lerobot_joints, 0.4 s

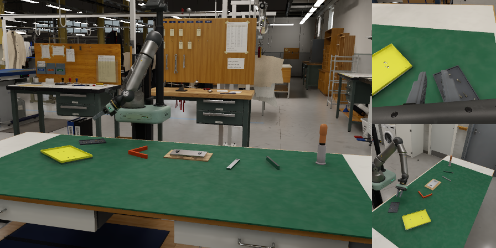R joints -55 41 -42 135 -65 33 -24, 434 -70 157, 25 -78 -57, -96 -29 -2, 24. Torso joints 534. Base. Camera 2296 905 532, -95 -23 -20, -24 97 1
{"j1.pos": -54.6, "j2.pos": 41.0, "j3.pos": -42.0, "j4.pos": 134.6, "j5.pos": -65.4, "j6.pos": 32.6, "j7.pos": -24.4, "grip.pos": 22, "t1.pos": 534.2, "forward.pos": 0.0, "left.pos": 0.0, "turn_left.pos": 0.0}

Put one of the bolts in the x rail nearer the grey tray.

{"j1.pos": -56.1, "j2.pos": 63.2, "j3.pos": -43.4, "j4.pos": 132.5, "j5.pos": -74.4, "j6.pos": 22.6, "j7.pos": -4.0, "grip.pos": 19, "t1.pos": 533.3, "forward.pos": 0.0, "left.pos": 0.0, "turn_left.pos": 0.0}
